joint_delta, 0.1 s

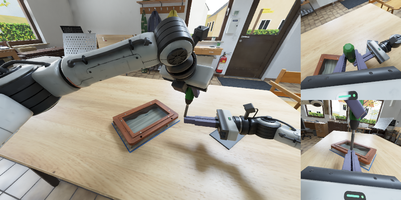R joints 65 72 -82 101 -11 39 -96, 506 -160 111, 34 92 -18, 94 -35 -4, 3. L joints 100 5 -75 92 66 -75 49, 519 -158 241, 55 -46 -70, -64 -77 0, 30. Torso joints 212. Base. Camera 159 0 441, 84 0 -55, 0 -100 0

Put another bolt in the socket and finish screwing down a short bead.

R495500505501508500491501 L495499495502496502503470 B500500500
